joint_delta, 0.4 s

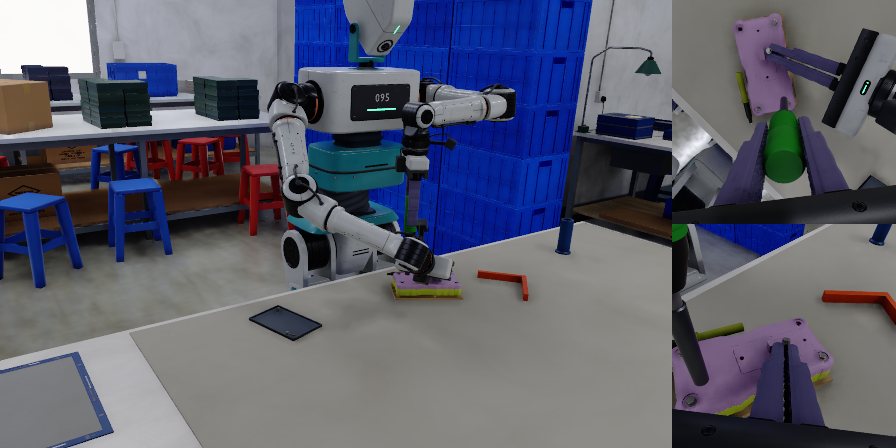R joints 49 20 -65 56 -67 81 -102, 420 -4 819, -43 74 -52, 87 50 0, 3. L joints 92 2 -92 92 -88 87 -31, 378 -71 972, 0 0 -100, 85 -52 0, 32. Torso joints 408. Base. Camera 1428 -1003 1401, -79 53 -31, 55 83 3

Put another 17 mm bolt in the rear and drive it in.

R479532520557518472538501 L528641526603531530438468 B500500500
